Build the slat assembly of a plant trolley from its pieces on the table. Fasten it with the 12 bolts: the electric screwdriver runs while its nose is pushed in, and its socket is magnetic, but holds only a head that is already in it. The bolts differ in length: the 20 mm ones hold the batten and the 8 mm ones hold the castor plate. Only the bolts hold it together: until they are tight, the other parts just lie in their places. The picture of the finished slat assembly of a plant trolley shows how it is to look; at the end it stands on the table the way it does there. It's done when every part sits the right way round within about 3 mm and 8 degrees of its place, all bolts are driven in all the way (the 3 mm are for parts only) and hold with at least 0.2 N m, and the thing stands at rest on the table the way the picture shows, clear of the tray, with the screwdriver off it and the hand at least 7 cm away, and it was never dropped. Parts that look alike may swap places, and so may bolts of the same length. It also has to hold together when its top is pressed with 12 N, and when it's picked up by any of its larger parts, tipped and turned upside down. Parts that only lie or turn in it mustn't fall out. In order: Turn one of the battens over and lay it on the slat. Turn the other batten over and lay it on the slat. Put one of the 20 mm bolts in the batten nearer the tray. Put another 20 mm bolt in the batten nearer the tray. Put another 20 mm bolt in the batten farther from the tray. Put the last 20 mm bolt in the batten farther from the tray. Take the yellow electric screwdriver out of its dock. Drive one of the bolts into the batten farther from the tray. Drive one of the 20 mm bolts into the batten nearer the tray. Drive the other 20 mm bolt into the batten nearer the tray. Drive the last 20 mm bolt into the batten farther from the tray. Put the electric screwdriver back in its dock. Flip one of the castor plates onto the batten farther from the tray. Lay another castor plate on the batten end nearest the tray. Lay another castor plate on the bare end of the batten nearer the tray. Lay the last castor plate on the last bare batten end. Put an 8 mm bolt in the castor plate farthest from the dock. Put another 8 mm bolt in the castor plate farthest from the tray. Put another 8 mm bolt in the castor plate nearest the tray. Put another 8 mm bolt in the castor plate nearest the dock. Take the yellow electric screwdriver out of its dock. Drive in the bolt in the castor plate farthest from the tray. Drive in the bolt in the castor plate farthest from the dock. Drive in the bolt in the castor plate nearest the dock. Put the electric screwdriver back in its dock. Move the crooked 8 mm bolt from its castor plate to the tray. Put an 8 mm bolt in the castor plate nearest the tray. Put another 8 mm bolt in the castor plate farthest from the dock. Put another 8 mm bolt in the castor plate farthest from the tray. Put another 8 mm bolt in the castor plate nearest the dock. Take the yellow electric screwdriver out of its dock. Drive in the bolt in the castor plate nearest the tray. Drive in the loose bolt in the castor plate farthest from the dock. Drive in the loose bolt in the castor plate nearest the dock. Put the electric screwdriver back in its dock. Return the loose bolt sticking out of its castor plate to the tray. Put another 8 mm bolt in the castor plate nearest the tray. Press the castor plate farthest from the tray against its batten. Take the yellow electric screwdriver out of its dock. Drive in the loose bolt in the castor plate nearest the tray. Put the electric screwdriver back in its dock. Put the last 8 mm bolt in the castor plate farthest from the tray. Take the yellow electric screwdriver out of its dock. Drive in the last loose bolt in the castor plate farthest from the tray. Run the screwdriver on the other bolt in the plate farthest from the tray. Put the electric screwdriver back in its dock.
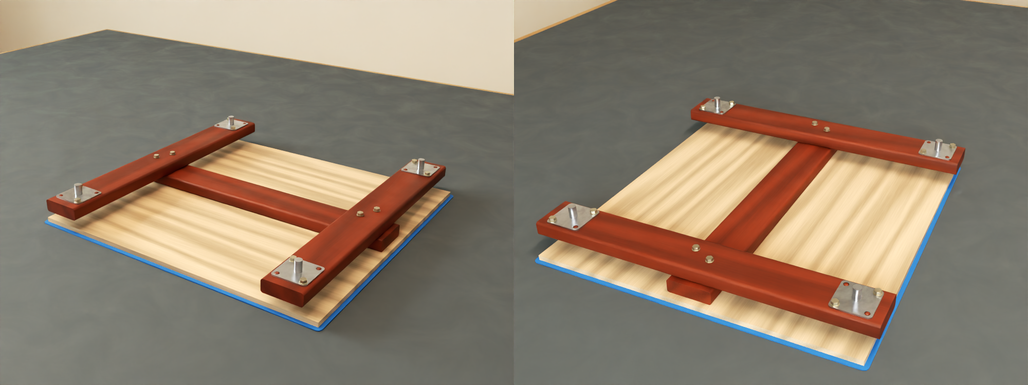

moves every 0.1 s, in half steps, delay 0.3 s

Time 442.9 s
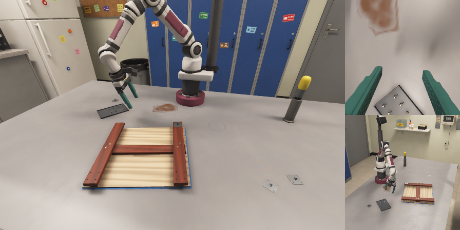C531 R445592435522595521465528410068

R430514561502558522500
R430518561502558522500
R432520561502558522500
R434518561501558520500
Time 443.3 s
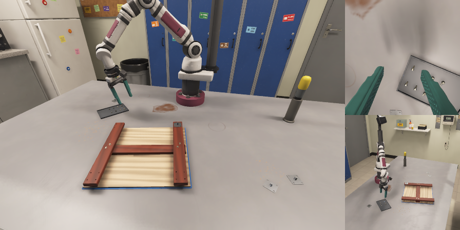C531 R431594448515598513427520435062

R442518556501552520500
R451522547501542518500
R462524537501532514500
R472520526501524510500
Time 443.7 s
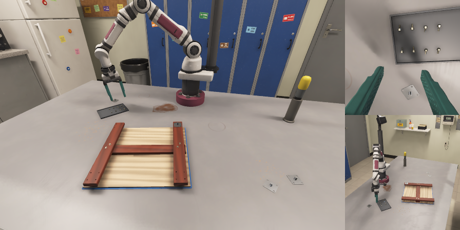C531 R418598461507599509405509472062

R481518513502514506500
R490514505
R496510500500500502500
hold
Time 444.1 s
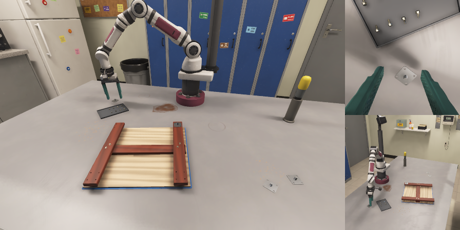C531 R411602468501600509400502492062

R498500500
hold
hold
hold
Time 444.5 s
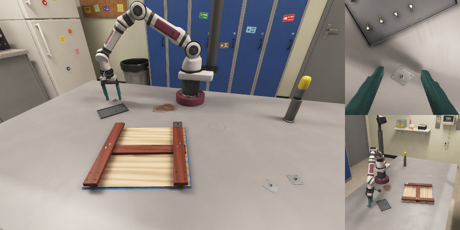C531 R410604469500600509400500494062

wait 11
R500500500500502500475
R500500504498506500500
R498500506496512500460
R499500510494522500500
R499500514492530501500
R499504514492530501500
R499508510492526501500
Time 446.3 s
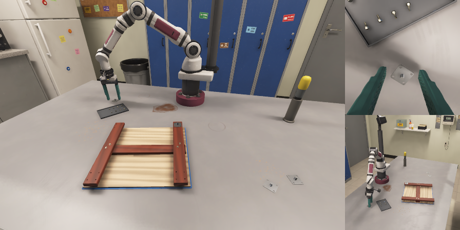C531 R410604470500600507400500501040

R498510506494520500500
R500510504498512500500
R500510502
hold
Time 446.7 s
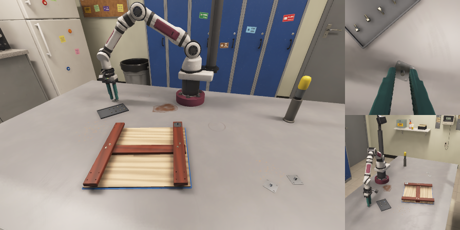C531 R409605472501600501402500522022

R500502500
R500500500500500500478
hold
hold
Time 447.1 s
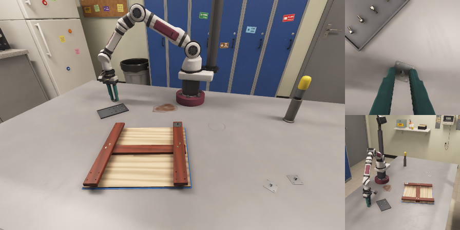C531 R409607472501600501403500525022

hold
hold
hold
hold
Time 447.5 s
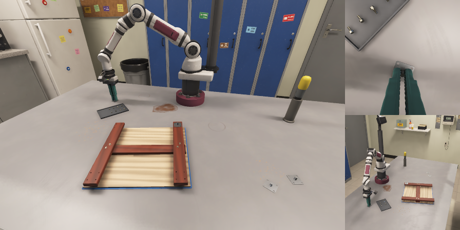C531 R409607472501600501403500525006

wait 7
R500496500
R502488500
R504480496500498500500
R503472488
R508464473500494500500
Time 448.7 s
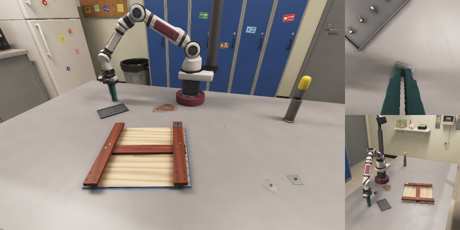C531 R409606472501600501403500525006

R517458459500490500500
R526460440498488500500
R533466422498484498500
R538474407500482498500
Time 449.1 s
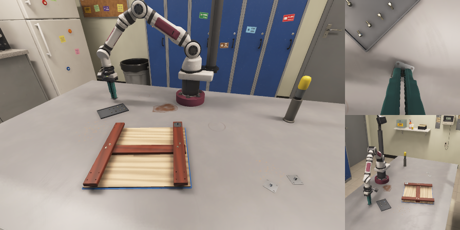C531 R410601470500600501403500523006

R539480401500480498500
R541482399498478498500
R543482399498476498500
R543484399498478498500
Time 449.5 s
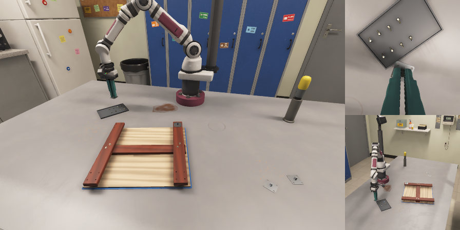C531 R418593451499600502401499510006

R543488399498478498500
R541494401498478498500
R539502403498478498500
R534512415498482498500
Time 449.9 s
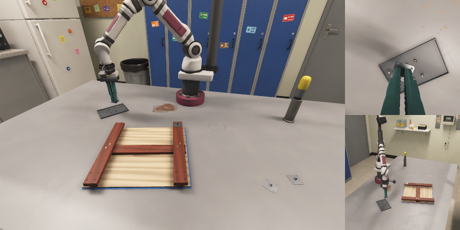C531 R426589430500600502400500494006

R525520432496486500500
R519524451496490500500
R514522467498492500500
R507520481
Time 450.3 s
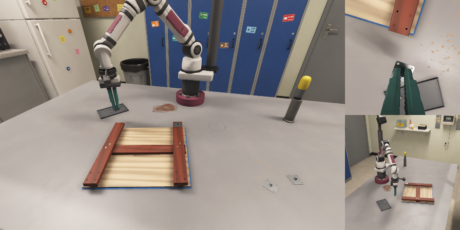C531 R433590413500600502402500481006

R502516494
R500512500
R500506502
hold
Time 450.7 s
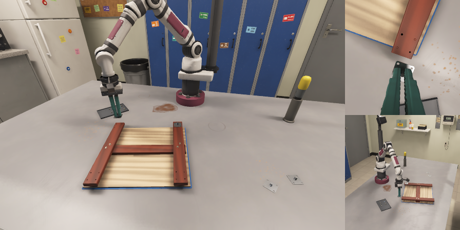C531 R436595405500600501403500475006

hold
hold
hold
hold
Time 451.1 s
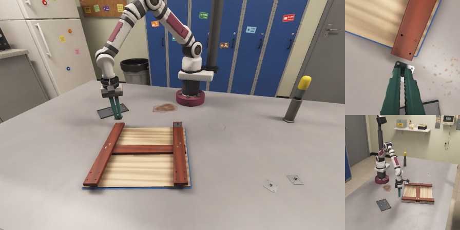C531 R436596405500600501403500475006

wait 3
R500500496
R499500492
R503502484
R506504478
R508506469
R510506463
R512504465498498500500
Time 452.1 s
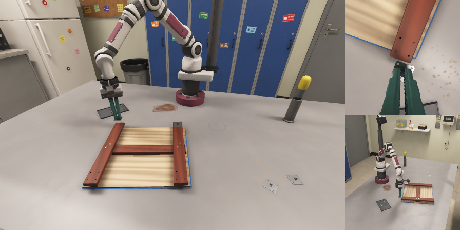C531 R436596403500600501403500475006

R510504473
R507504481
R503504488
R500504496
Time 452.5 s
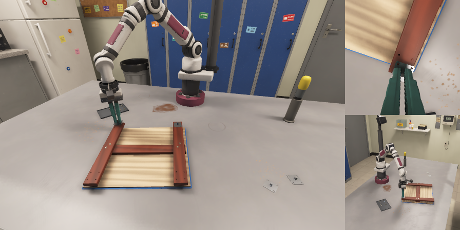C531 R438597396500600501403500474006

R500504500
R500504500
R498504500
hold
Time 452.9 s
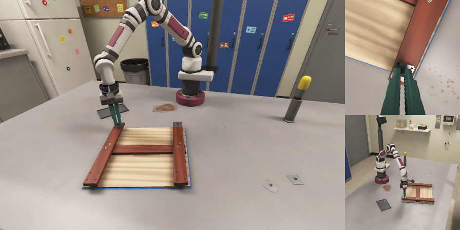C531 R439598394500600500403500474006

R500506500
R500506502
hold
hold
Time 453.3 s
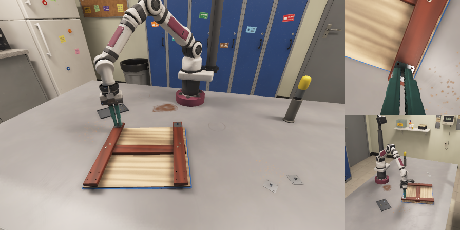C531 R439599394500600500403500474006

hold
hold
hold
hold
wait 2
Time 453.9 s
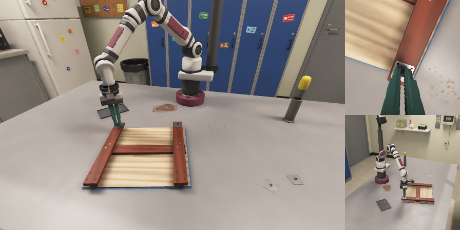C531 R439599394500600500403500474006

R502504500500500500515
R502504500500500500508
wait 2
R500498500500500500534
R498494500
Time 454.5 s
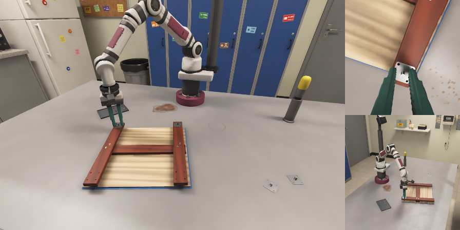C531 R439600394500600500403500474014

R498488500
R498480500
R498474498
R498476498
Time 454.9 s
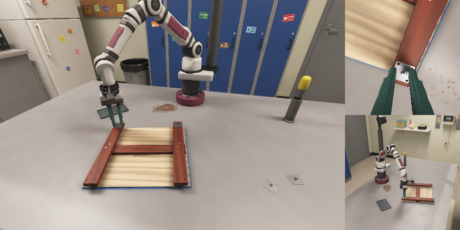C531 R439599394500600500403500474028

R500484500
R500490500
R500494498
hold
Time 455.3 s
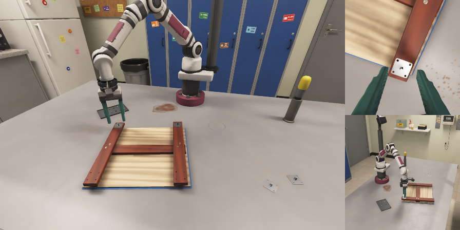C531 R438594394500600500403500474048

R500498500
hold
hold
hold
hold
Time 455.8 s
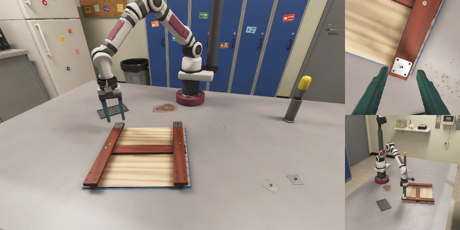C531 R438593394500600500403500474048

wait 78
R500500500500500500504
R508500497500498498500
R515500491498496496507
R533500482496494494500
R550500474491490493504
R568498465489486489500
R583496456487482485503
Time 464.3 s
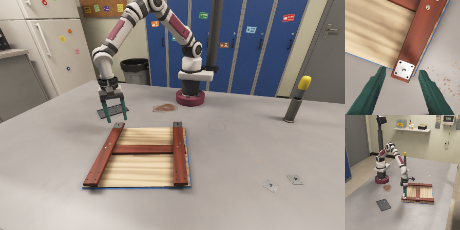C531 R442593392502600499404502472055

R593500450485480483500
R597504447483480481500
R598502445481478481500
R600500445481478481500
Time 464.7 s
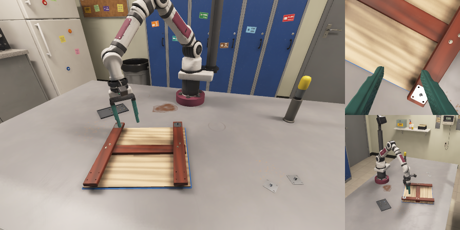C531 R459593383511599491409507460062

R600498443481478481500
R602498443481478479500
R604498443483478479500
R604500443483478481500
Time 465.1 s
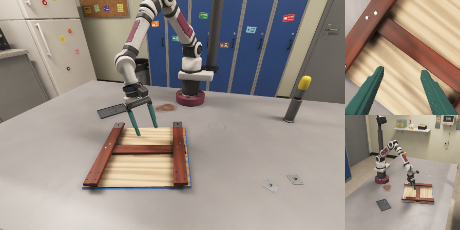C531 R477593372524596482416511447062

R604500443481478481500
R604498445481478481500
R602500445481480481500
R598502443481480479500
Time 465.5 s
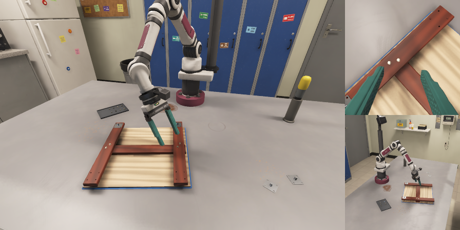C531 R499593360539589476428514432062

R598502445481478479500
R600502445481478481500
R602504445481480481500
R600506445481480481500
